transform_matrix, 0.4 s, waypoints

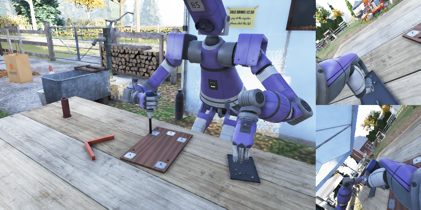R 431 -71 186, -41 91 4, 91 41 2, 0, tips 34 65 102, 20 38 68, 5 37 67, -9 34 62. L 497 282 51, 0 0 -100, -99 -17 0, 4, tips 17 -33 106, 18 -61 108, 7 -43 74, -10 -40 66. Base. Camera 1186 430 498, -77 -54 -35, -58 82 0
right matrix: 0.000 0.912 -0.411 0.431 -0.046 0.411 0.911 -0.071 0.999 0.019 0.042 0.186; gripper: 0.000; thumb: 0.034 0.065 0.102; index: 0.020 0.038 0.068; middle: 0.005 0.037 0.067; ring: -0.009 0.034 0.062
left matrix: 0.172 -0.985 -0.003 0.497 -0.985 -0.172 0.001 0.282 -0.002 0.002 -1.000 0.051; gripper: 0.004; thumb: 0.017 -0.033 0.106; index: 0.018 -0.061 0.108; middle: 0.007 -0.043 0.074; ring: -0.010 -0.040 0.066
base: 0.000 0.000 0.000

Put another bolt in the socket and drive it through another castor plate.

right matrix: 0.007 0.911 -0.412 0.433 -0.049 0.411 0.910 -0.072 0.999 0.014 0.048 0.181; thumb: 0.034 0.069 0.100; index: 0.021 0.045 0.058; middle: 0.005 0.044 0.058; ring: -0.010 0.044 0.054
left matrix: 0.172 -0.985 -0.003 0.497 -0.985 -0.172 0.001 0.282 -0.002 0.003 -1.000 0.051; gripper: 0.005; thumb: 0.018 -0.033 0.106
